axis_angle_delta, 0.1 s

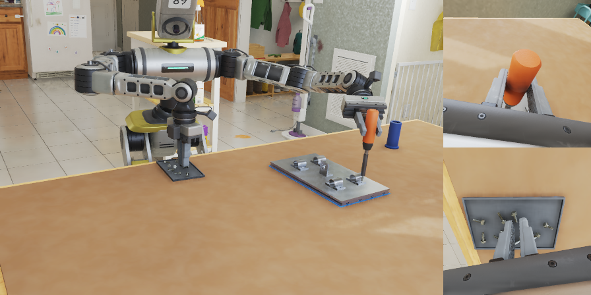R 498 -84 788, 0 0 -100, 95 31 0, 9. L 756 349 932, 86 -31 -41, -34 -94 0, 30. Base. Camera 1709 -435 1285, -88 34 -34, 34 94 4

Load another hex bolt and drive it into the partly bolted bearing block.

right position: 0.0 0.0 0.0; rotation: 1.00 0.03 0.02 0.1; gripper: 1.0
left position: -0.1 -0.1 -0.3; rotation: -0.16 -0.02 -0.99 0.2; gripper: 2.0
base: 0.0 0.0 0.0
